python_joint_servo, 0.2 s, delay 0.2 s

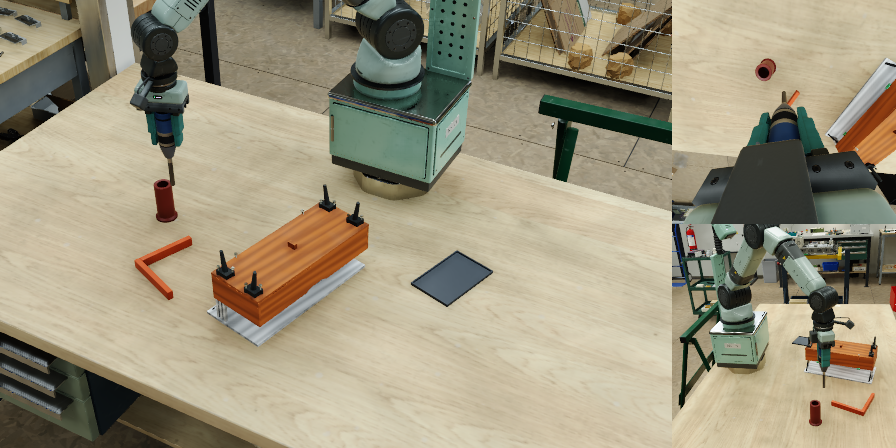R joints 40 36 5 97 -5 47 127, 410 -328 236, 0 0 -100, -35 94 0, 37. Camera 1664 733 1239, -70 -38 -61, -47 88 0
arm.servo_j([0.691, 0.630, 0.092, 1.698, -0.080, 0.824, 2.224])
arm.gripper.move(0.037)

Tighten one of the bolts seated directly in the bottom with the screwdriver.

arm.servo_j([0.694, 0.618, 0.164, 1.706, -0.127, 0.831, 2.008])
arm.gripper.move(0.027)
